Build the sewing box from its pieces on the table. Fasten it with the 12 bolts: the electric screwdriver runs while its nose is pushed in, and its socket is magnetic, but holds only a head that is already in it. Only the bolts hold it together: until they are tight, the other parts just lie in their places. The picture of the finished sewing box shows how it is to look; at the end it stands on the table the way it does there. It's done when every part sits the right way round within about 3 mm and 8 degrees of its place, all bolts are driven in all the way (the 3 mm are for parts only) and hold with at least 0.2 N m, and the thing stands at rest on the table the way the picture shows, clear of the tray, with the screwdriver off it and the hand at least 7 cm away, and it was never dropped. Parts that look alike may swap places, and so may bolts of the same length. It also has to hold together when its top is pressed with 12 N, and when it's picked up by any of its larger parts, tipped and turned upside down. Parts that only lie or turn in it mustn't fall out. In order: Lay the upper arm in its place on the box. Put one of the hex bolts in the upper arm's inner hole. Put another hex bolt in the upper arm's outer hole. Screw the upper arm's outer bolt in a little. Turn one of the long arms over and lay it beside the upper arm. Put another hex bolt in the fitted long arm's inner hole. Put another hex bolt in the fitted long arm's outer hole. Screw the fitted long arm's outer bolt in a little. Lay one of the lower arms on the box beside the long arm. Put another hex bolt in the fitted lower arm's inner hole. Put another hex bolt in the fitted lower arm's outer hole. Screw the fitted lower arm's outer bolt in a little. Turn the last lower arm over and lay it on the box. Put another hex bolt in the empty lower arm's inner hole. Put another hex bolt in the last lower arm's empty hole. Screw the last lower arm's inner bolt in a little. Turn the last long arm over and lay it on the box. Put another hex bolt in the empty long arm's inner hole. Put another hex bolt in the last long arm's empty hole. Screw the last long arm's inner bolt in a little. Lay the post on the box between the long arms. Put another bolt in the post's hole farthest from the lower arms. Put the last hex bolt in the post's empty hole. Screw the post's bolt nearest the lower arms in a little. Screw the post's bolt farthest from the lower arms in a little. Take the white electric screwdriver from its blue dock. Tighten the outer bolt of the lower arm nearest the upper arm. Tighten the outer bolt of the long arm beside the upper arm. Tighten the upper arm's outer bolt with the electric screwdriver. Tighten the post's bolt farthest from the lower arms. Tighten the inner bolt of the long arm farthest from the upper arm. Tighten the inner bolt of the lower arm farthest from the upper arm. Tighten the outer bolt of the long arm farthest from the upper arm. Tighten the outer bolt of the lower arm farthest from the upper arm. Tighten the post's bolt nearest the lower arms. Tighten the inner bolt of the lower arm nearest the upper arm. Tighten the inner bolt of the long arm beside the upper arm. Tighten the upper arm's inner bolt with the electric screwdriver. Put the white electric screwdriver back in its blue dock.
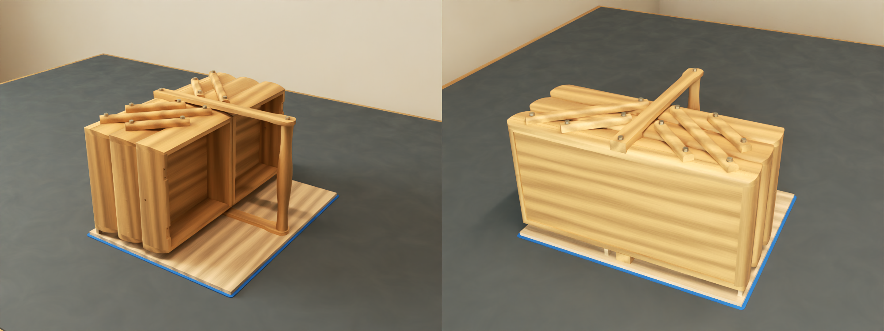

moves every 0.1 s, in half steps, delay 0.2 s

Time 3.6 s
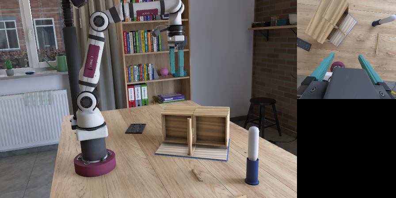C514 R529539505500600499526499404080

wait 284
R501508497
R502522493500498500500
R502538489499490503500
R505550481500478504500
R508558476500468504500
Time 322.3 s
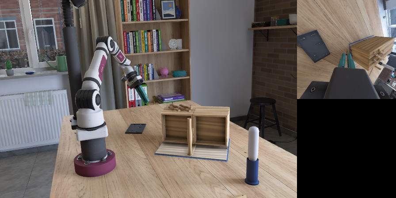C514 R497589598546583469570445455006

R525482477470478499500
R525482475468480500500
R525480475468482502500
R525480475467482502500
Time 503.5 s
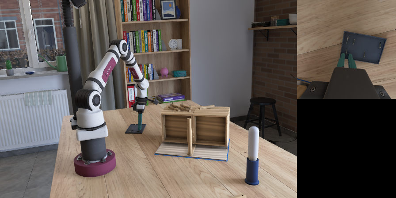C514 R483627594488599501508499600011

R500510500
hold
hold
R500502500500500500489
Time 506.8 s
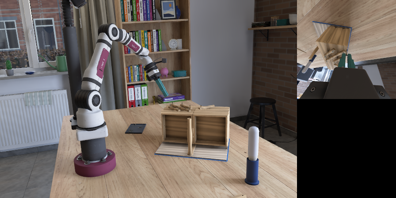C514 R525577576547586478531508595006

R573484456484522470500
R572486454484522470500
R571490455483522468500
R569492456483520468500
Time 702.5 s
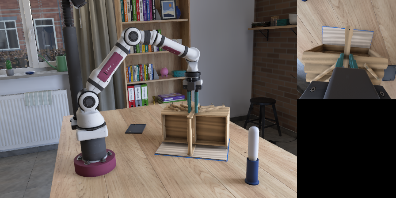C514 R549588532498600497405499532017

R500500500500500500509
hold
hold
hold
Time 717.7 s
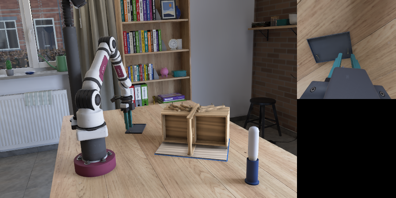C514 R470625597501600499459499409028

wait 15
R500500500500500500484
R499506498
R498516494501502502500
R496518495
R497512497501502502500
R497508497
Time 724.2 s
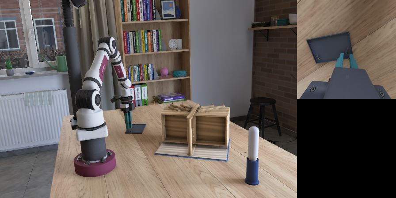C514 R470625597501600498458499409012

R501516502
R501512502500502500500
R500508500
hold
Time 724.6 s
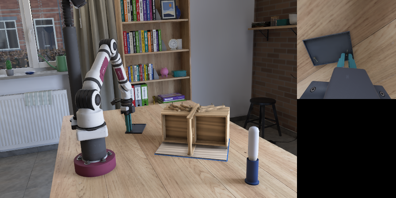C514 R470629597501600498458499409011

hold
R500500500500500500489
hold
hold
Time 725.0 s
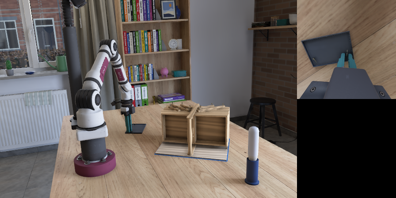C514 R470630597501600498457499410011

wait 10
R500494500
R498474501
R498450501503498501500
R504424499505498502500
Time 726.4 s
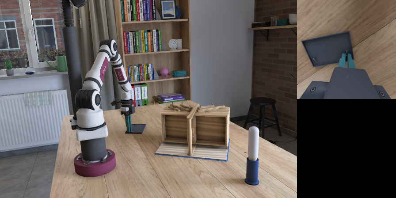C514 R470629597501600498457499410006

R512406493504498505500
R522400485503502507500
R534404478502506510500
R549412472501510513500
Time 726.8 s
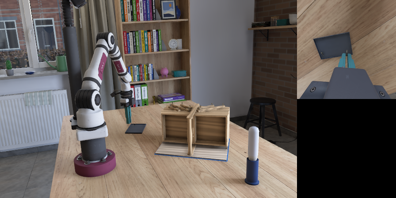C514 R470617597500600502458502409006

R562422467500512515500
R568432459501516519500
R574438452502518521500
R577448449502520523500
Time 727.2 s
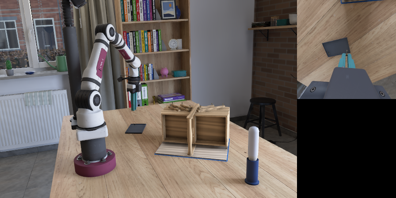C514 R478597592492600504454500411006

R580458445504520522500
R578464442507522523500
R577468440509522524500
R577470438512522525500
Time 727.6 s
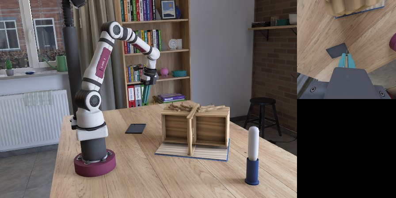C514 R496584581476596510442494419006

R578472435516522524500
R577478433518524523500
R574482432520524522500
R569484430523522521500
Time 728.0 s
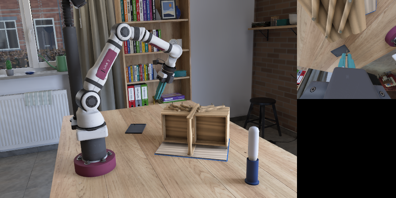C514 R512577568461589525431490429006

R567486429526522518500
R563488430527522515500
R561492431527520515500
R555496433529520514500
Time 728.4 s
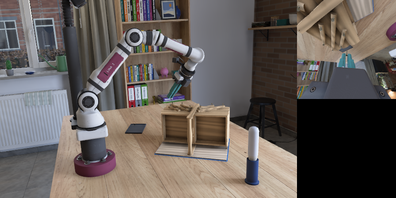C514 R526573553454576546421490439006

R550498435532522511500
R542498438533522508500
R540500437533520508500
R539504440533518507500
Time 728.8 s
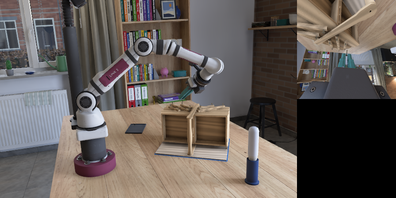C514 R537572541455562565415493448006

R536506443533518507500
R530510445533520507500
R527512449532518505500
R521514460530516505500
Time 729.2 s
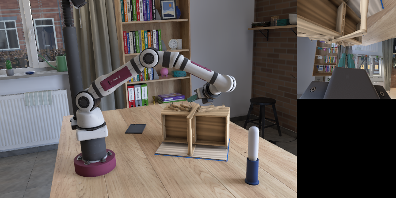C514 R545572528463541583409499460006

R515518473526512505500
R508520486517508504500
R504520494
R502512499503502501500
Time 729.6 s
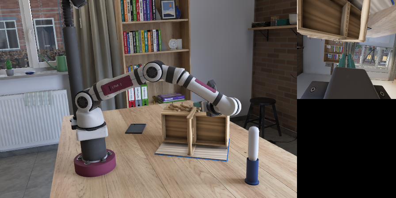C514 R550575518473518595404503472006

hold
R500500500
hold
hold
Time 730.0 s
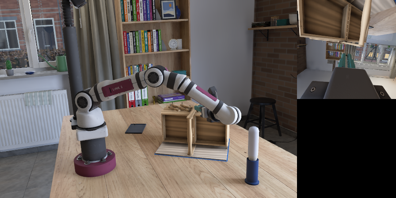C514 R551577517475514596403503474006

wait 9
R490502497
R479504491
R472502489
R468502489
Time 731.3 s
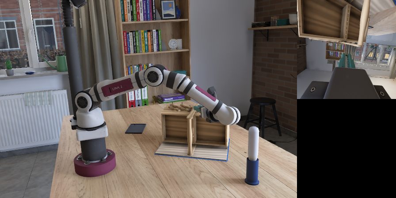C514 R550577517475514596403503475006

R473504491
R480504493
R486506497
R490508497
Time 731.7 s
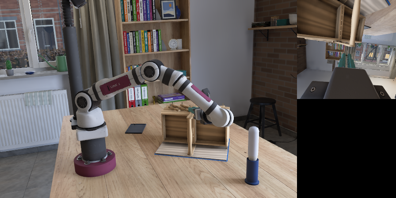C514 R544578515476514596403503475006

R495508498
R495508498
R497506499
R500504500
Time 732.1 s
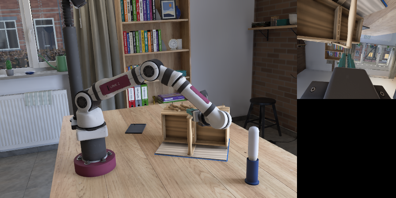C514 R542580514475514596403503474006

R500506500
R500506500
R500506500
R500506500
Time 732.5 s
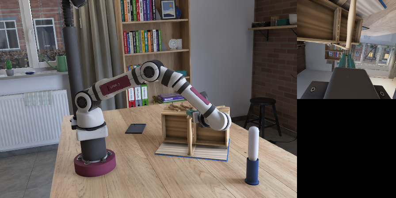C514 R542581514475514596403503474006

hold
hold
hold
hold
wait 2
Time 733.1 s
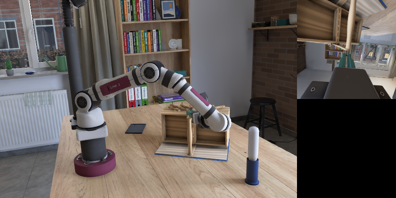C514 R542581514475513596403503474006

R498504501
R498502501
R496502501
hold
R497500499
hold
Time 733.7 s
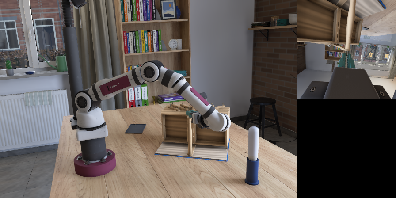C514 R541582514475514596403503474006

R499498498
R501498497
R504500499
hold
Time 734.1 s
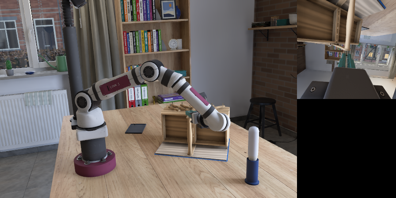C514 R541581514475514596403503474006

R503502501
hold
R501500502
R499500503
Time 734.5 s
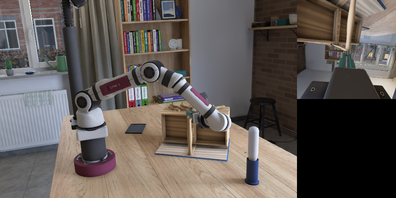C514 R542582514475514596403503474006

R496500501
hold
hold
R502502499
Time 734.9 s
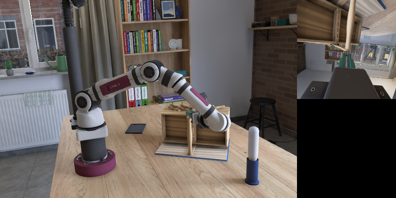C514 R541582514475514596403503474006

hold
hold
hold
hold
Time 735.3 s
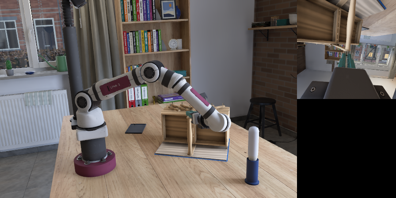C514 R542582514475514596403503474006

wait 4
R499502498
hold
R499502498
R499502498
hold
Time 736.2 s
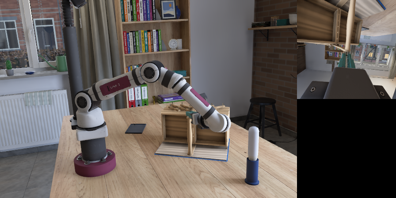C514 R541582514475514596403503474006

R500502500
R500504500
R500506500
hold
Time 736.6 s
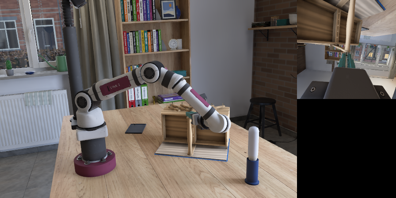C514 R541583514475514596403503474006

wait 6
R501500502
R501502502
R500502500
R499502498
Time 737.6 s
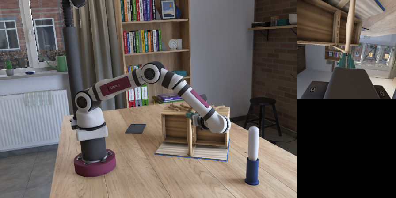C514 R541583514475514596403503474006

R500502500
R501502502
R499502498
R499502496
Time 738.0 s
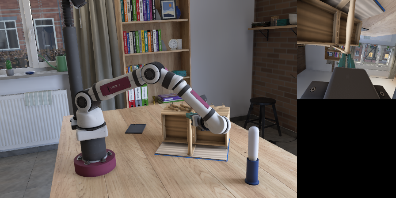C514 R541584514475514596403503474006

R497502499
R498502501
R502502499
R504502500
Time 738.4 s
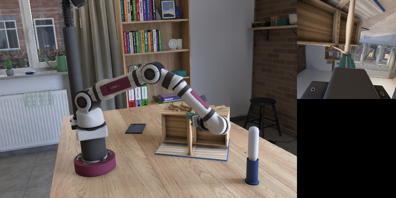C514 R541584514475514596403503475006

R502502499
R500502500
hold
hold
